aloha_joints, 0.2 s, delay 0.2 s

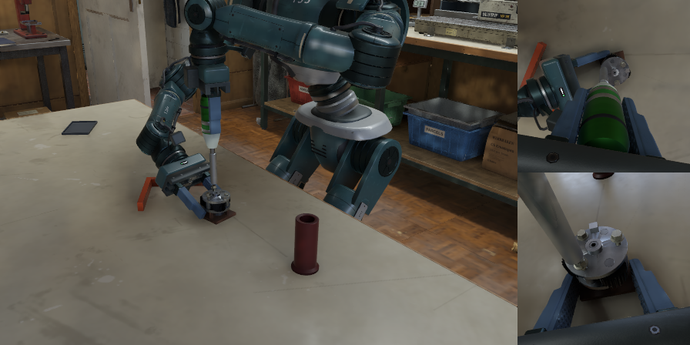R joints 54 2 -74 59 -71 50 -73, 452 187 15, -18 85 -50, 98 21 -1, 55. L joints 86 44 -76 106 -89 102 47, 442 181 190, -2 0 -100, 26 97 -1, 37. Torso joints 334. Base. Camera 926 1011 499, -54 -75 -40, -81 58 0
[1.500, 0.767, -1.322, 1.850, -1.557, 1.776, 0.813, 0.34, 0.940, 0.035, -1.291, 1.034, -1.244, 0.871, -1.270, 0.50, 0.334, 0.000, 0.000, 0.000]

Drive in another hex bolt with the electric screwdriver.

[1.493, 0.770, -1.325, 1.853, -1.565, 1.767, 0.812, 0.25, 0.933, 0.030, -1.291, 1.020, -1.243, 0.870, -1.284, 0.41, 0.339, 0.000, 0.000, 0.000]
